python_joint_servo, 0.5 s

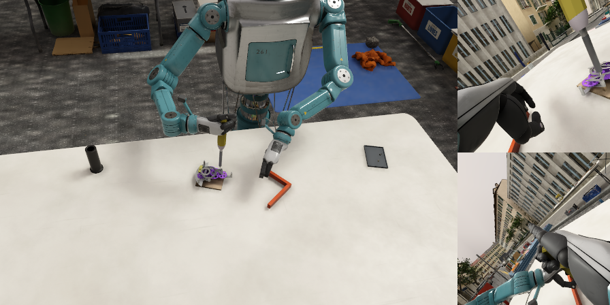R joints 34 45 -16 83 139 -66 9, 508 -221 1026, -33 94 9, 94 33 3, 0, tips 68 94 80, 22 42 72, 5 36 62. L joints 67 -1 -78 63 19 -36 58, 607 -142 818, 20 -32 -93, -84 43 -33, 3, tips 17 -34 107, 18 -61 108, 6 -43 74. Torso joints 261. Base. Camera 1457 -477 1876, -67 16 -72, 20 98 4
right.servo_j([0.591, 0.777, -0.272, 1.455, 2.424, -1.150, 0.150])
right.gripper.move(0.000)
right.move_thumb(0.068, 0.094, 0.080)
right.move_index(0.022, 0.042, 0.072)
right.move_middle(0.005, 0.036, 0.062)
left.servo_j([1.168, -0.011, -1.370, 1.103, 0.329, -0.625, 1.005])
left.gripper.move(0.003)
left.move_thumb(0.017, -0.034, 0.107)
left.move_index(0.018, -0.061, 0.108)
left.move_middle(0.006, -0.043, 0.074)
torso.move(0.261)
base.move(0.000, 0.000, 0.000)

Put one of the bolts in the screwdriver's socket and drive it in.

right.servo_j([0.588, 0.773, -0.274, 1.448, 2.421, -1.155, 0.138])
right.move_thumb(0.064, 0.096, 0.080)
right.move_index(0.023, 0.043, 0.066)
right.move_middle(0.005, 0.039, 0.057)
left.servo_j([1.224, -0.196, -1.526, 0.848, 0.219, -0.611, 1.093])
left.move_thumb(0.018, -0.033, 0.107)
left.move_index(0.018, -0.060, 0.108)
